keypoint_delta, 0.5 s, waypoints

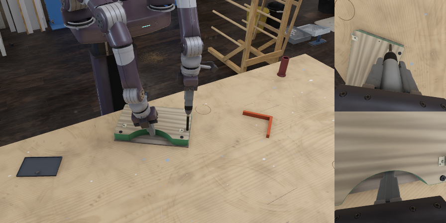R -68 855 950, 26 95 15, 96 -26 -4, 0. L 77 699 958, -2 100 0, 3 0 -100, 32. Base. Camera 899, 0 62 78, 100 1 0

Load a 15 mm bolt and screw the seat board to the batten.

R500500500 L500499500534500526465500467 B500500500
